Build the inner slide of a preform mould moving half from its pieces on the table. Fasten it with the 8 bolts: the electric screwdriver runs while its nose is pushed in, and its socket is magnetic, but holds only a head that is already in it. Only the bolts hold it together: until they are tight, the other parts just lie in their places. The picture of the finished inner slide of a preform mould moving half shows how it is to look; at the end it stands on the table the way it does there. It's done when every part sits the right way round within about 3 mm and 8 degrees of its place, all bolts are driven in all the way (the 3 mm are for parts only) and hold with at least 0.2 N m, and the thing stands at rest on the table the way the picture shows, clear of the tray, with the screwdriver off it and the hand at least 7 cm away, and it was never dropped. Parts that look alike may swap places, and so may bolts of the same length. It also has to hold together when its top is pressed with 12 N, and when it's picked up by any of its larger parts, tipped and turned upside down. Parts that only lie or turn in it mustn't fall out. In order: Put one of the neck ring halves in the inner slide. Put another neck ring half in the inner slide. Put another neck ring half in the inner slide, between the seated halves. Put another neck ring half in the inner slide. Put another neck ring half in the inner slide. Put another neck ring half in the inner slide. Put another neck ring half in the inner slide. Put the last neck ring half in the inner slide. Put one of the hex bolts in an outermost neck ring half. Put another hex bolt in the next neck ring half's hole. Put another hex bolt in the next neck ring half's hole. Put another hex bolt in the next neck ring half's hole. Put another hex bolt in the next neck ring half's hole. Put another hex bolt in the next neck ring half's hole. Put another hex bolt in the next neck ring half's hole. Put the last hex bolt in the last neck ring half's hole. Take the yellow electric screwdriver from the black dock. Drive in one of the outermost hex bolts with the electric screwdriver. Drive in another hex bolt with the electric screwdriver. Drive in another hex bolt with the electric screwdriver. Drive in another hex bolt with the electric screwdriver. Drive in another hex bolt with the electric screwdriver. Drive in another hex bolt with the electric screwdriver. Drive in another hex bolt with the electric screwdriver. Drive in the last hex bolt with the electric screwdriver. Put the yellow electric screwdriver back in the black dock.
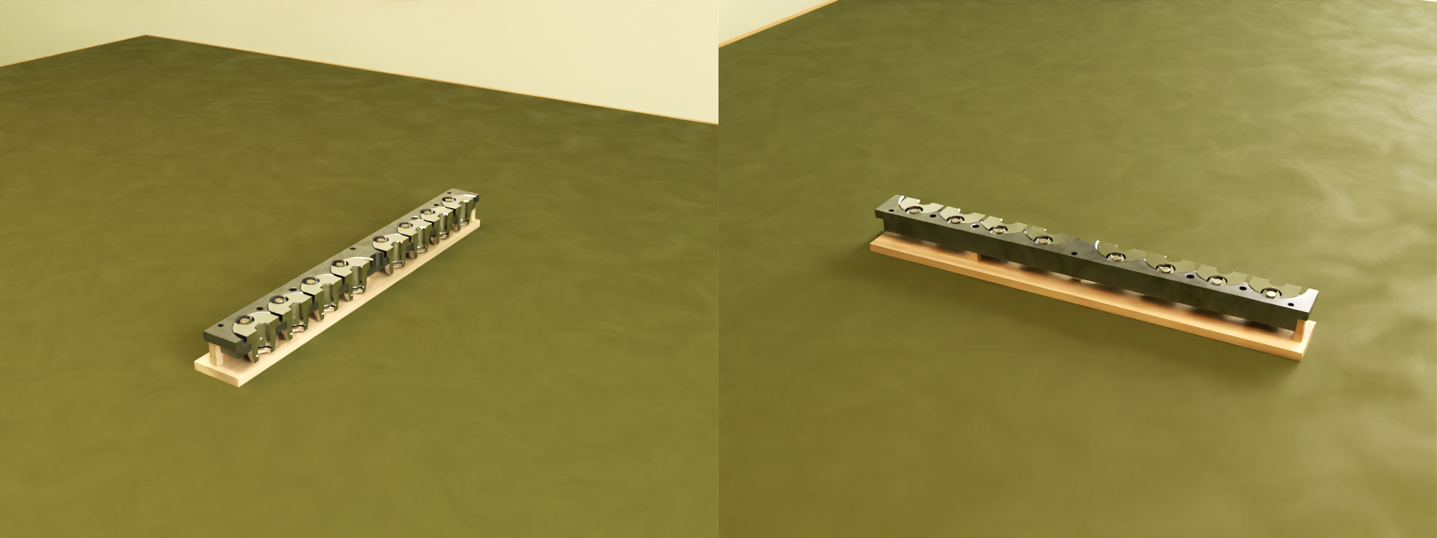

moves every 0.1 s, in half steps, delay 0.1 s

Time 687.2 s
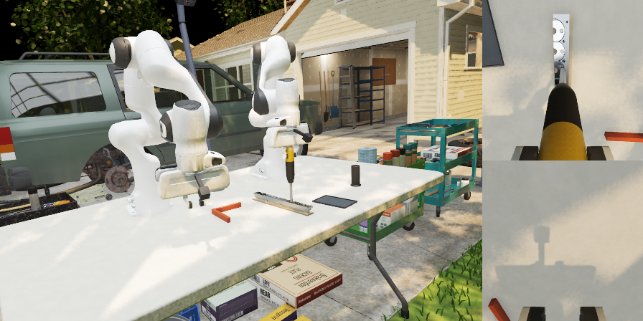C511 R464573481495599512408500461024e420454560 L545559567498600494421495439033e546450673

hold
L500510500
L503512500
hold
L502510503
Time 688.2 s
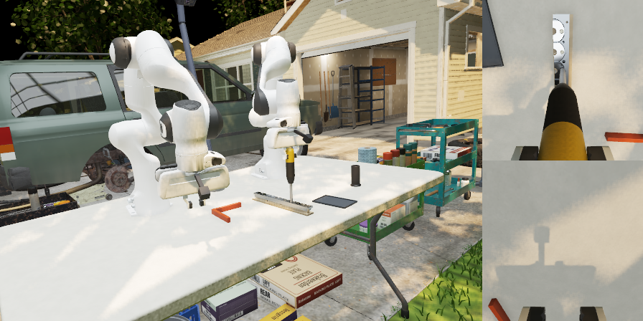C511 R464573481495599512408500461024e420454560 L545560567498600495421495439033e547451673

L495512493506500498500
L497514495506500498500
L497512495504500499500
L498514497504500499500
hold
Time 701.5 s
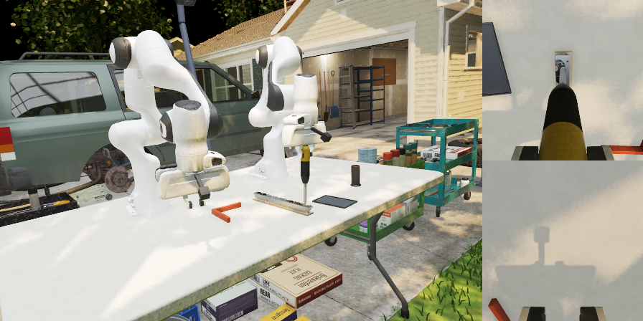C511 R464573481495599513408500461024e420454560 L557557553495600496421494439034e551456663

L498514501
L498512501
L500512503500500500500
L501510502
hold
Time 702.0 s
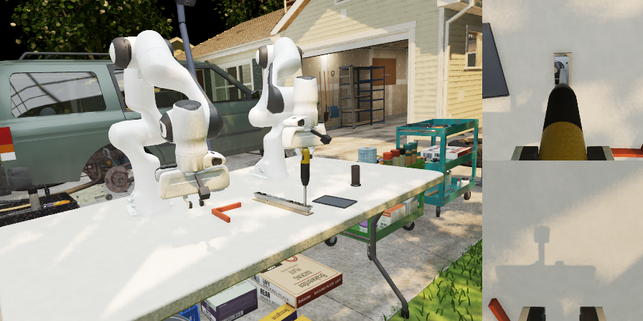C511 R464573481495599512408500461024e420454560 L557559553495600495421493439034e552456662

L498510501
L500512503
hold
L498510504
L497510502
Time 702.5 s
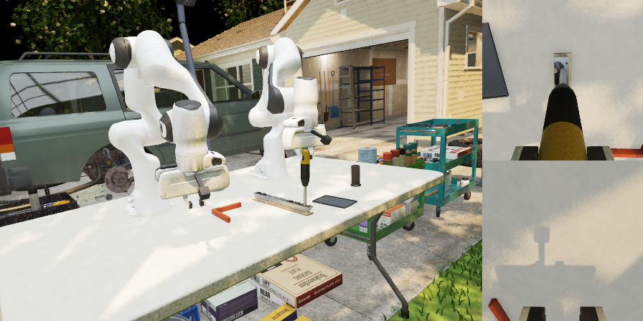C511 R464573481495599512408500461024e420454560 L557560553494600495421493439034e552456662

L497512500
L499512498
L502512499
hold
L501512502
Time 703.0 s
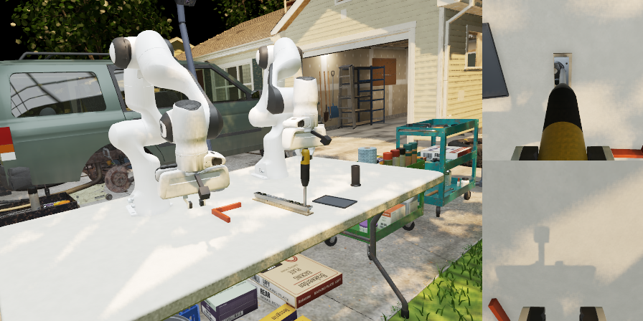C511 R464573481495599512408500461024e420454560 L557560552495600496421493439034e552457661

L502512503
hold
L501512504
L496512501502500496500
L492512499504500495500
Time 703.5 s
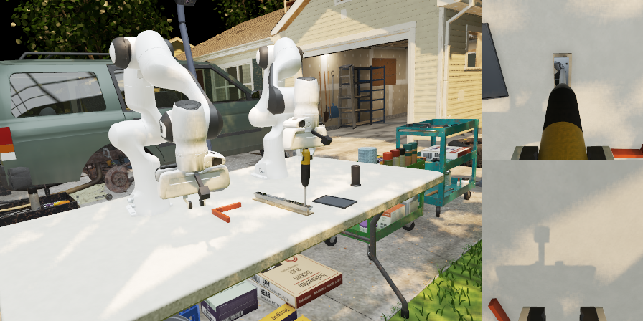C511 R464573481495599512408500461024e420454560 L557560553494600496421493439034e552457661

L490514497504500495500
L490514497504500495500
L490514497504500495500
L493514497
L497512500502500499500
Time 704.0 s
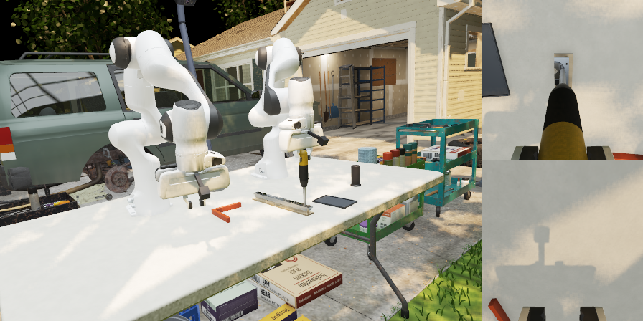C511 R464573481495599512408500461024e420454560 L555560551500600499421499439034e551458659

hold
hold
L500514503
hold
hold
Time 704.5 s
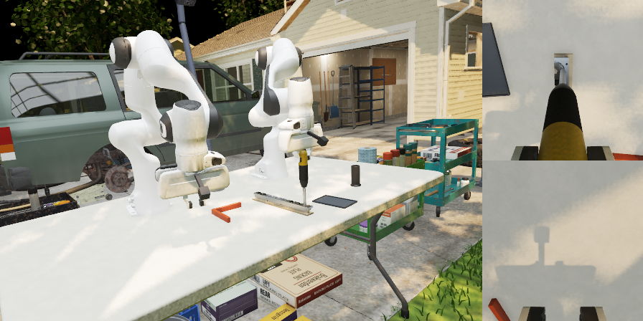C511 R464573481495599512408500461024e420454560 L555560551500600499421500439034e551458659

hold
hold
hold
hold
hold
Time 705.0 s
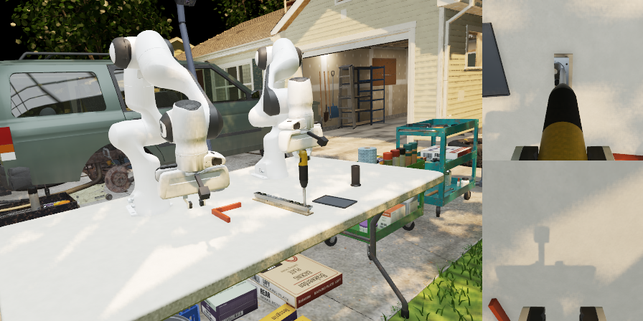C511 R464573481495599512408500461024e420454560 L555560551500600499421500439034e551458659

hold
hold
hold
L500514503
hold
hold
L500512503
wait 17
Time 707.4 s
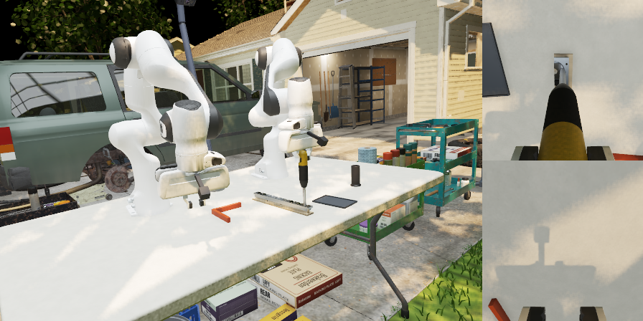C511 R464573481495599512408500461024e420454560 L555560551500600499421500439034e551458659

hold
hold
hold
hold
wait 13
L500500503
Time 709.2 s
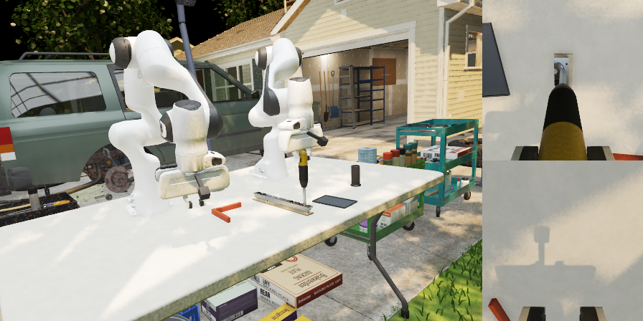C511 R464573481495599512408500461024e420454560 L555560551500600499421500439034e551458659

L501484504
L508456511500498503500
L519430521499494506500
L540418536494486509500
L555430557492480510500
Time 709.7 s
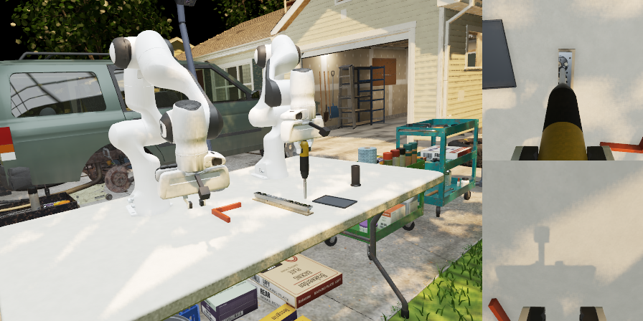C511 R464573481495599513408500461024e420454560 L557551554498600498423497436034e550455664

L565442569492478510500
L568452572491478509500
L572460574493480505500
L574464578495480503500
L574468578497482502500
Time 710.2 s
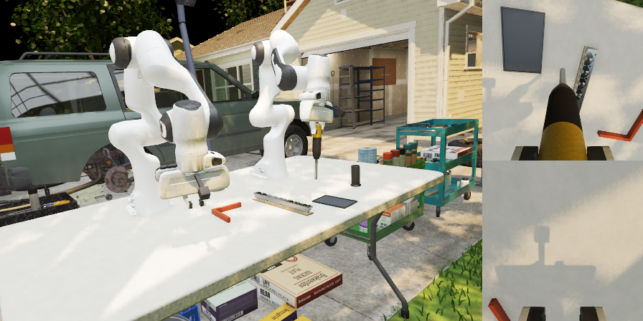C511 R464573481495599513408500461024e420454560 L574538572492599489437486424034e547447684

L576472576497482500500
L574476578499482498500
L574476578499484498500
L575478579500484497500
L575482579502482496500
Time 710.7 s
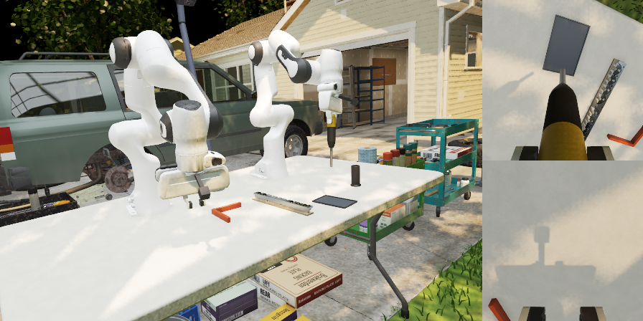C511 R464573481495599513408500461024e420454560 L594532593494599485449484415034e543445700

L574486580505480497500
L574490580506478498500
L575494579508476497500
L575500579510476498500
L575510579513474498500
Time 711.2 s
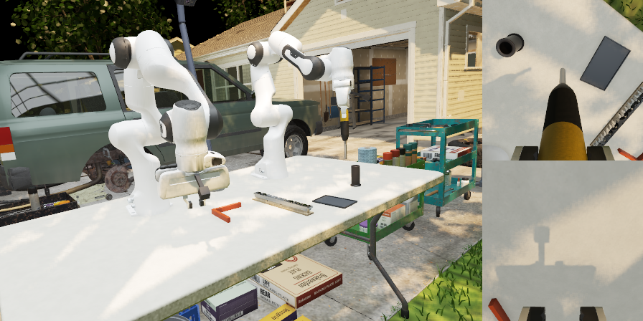C511 R464573481495599513408500461024e420454560 L613530614499599489467490406034e540445708

L571518577513470498500
L555532561512474499500
L539540541510482500500
L522538521
L510528508
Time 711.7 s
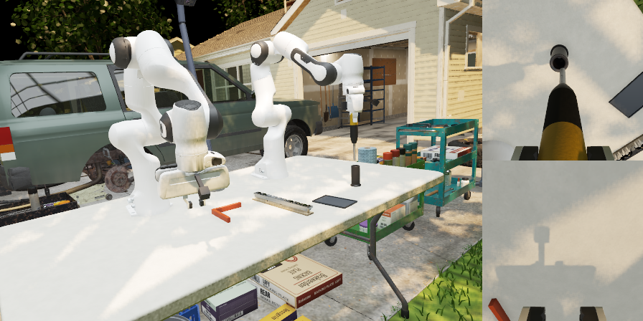C511 R464573481495599512408500461024e420454560 L628537630500600499487499401034e543445706

L502512499
hold
L500498500
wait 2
L500498500500498500500
hold
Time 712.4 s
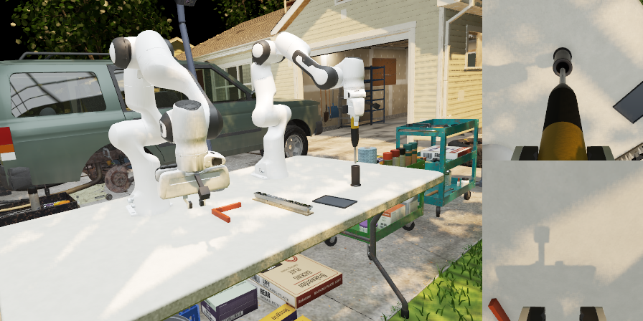C511 R464573481495599513408500461024e420454560 L629540630500600499487500401034e545445704

hold
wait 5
L500502500
L500510500
L500524500
L500540500
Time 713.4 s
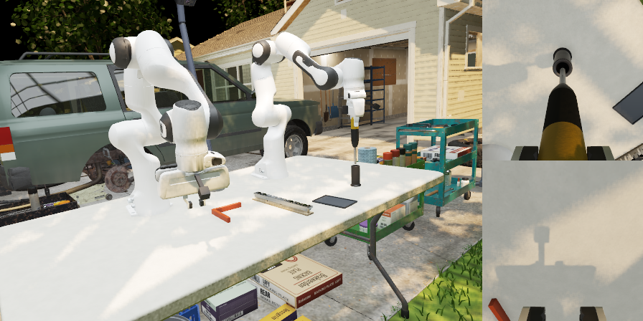C511 R464573481495599513408500461024e420454560 L629541630500600499488500401034e545445704

L500550500
L498554501
L498554501
L500552500
L500544500
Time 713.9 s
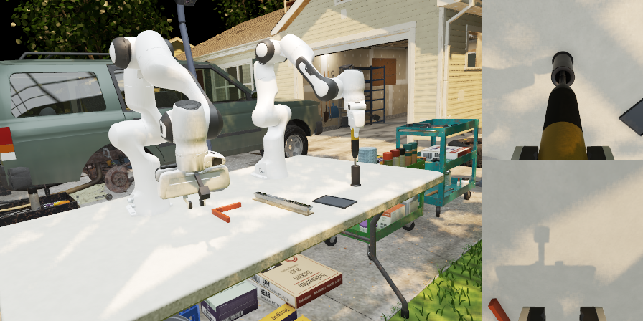C511 R464573481495599512408500461024e420454560 L629554630500600499488499401034e550445699

L500532500
L498524501
L498522501
L500518500
L500510500
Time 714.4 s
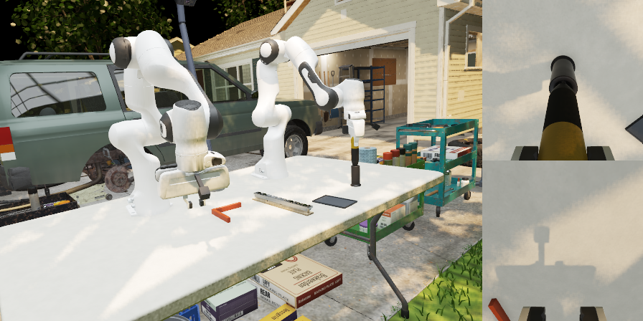C511 R464573481495599512408500461024e420454560 L628563630500600499488500401034e554446694

hold
hold
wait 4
L500502500501500502522
hold
hold
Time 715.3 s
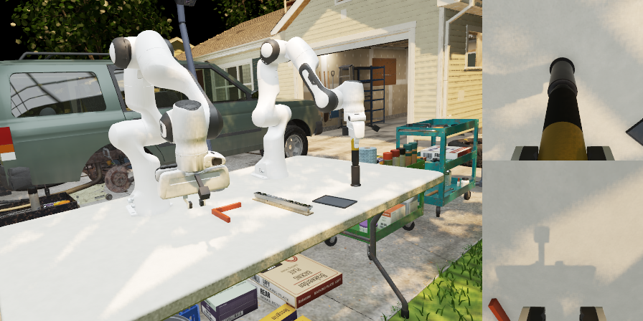C511 R464573481495599513408500461024e420454560 L629565630501600499488499401039e555446693

hold
L500498500
L498492501
L500478500
L500464500
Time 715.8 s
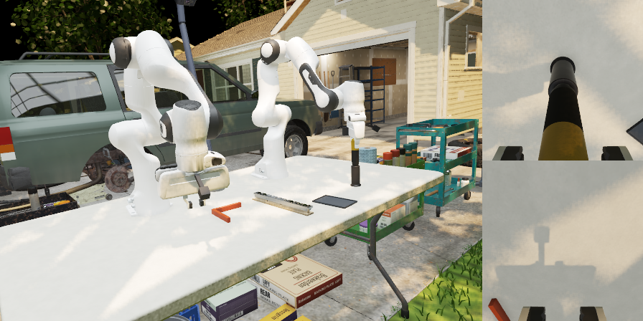C511 R464573481495599513408500461024e420454560 L628564630500600499488499401056e555446694

L501454502
L500446503
L500448500
L500456497
L499470498
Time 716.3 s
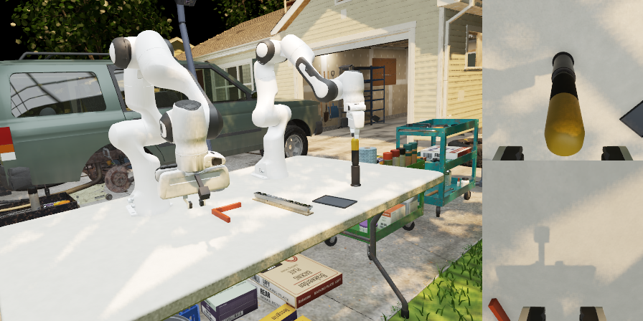C511 R464573481495599513408500461024e420454560 L628552630501600499488499401056e549445700

L500478500
L500488500
hold
hold
hold
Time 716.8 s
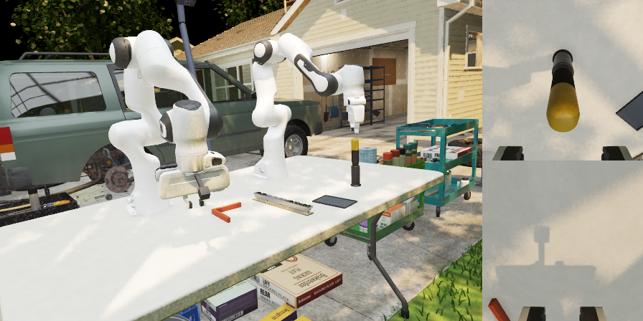C511 R464573481495599513408500461024e420454560 L628547630500600499488499401056e547445702

hold
hold
hold
hold
hold
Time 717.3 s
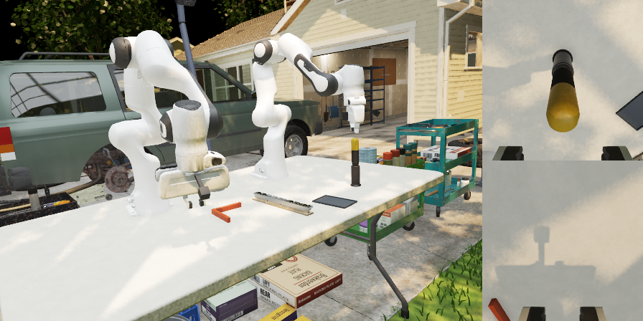C511 R464573481495599513408500461024e420454560 L628548630500600499488499401056e547445701

hold
hold
hold
hold
hold
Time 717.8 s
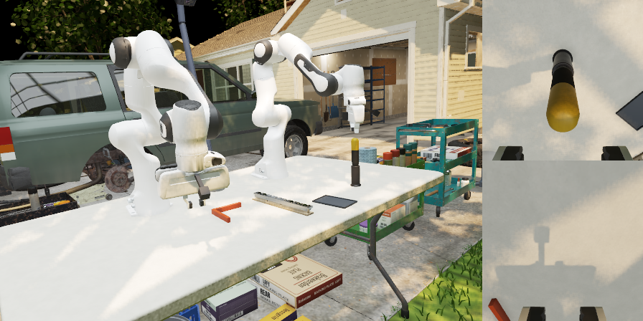C511 R464573481495599513408500461024e420454560 L628548630500600499488499401056e547445701

done
